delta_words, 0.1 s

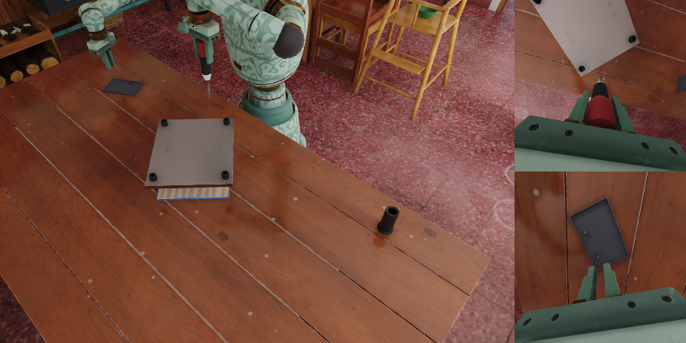R -628 878 1410, 7 100 -5, -42 -1 -91, 14. L -172 642 1074, -1 100 0, -76 -1 65, 37. Base. Camera 972, -1 74 67, 100 1 0

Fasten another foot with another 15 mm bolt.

R left 12 down 33 away 7 tipaway 3 ccw 1 tipleft 4 L right 37 down 16 near 28 tipaway 0 close 37 B500500500
